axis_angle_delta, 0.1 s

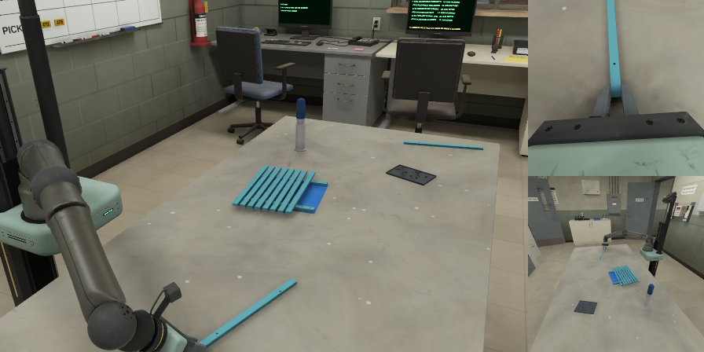R 698 -237 18, 22 67 -71, 95 -30 1, 17. Base. Camera 1147 -813 725, -41 81 -42, 90 44 -2

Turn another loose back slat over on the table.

position: -0.1 0.2 2.4; rotation: -0.88 0.38 0.29 0.8; gripper: 1.3
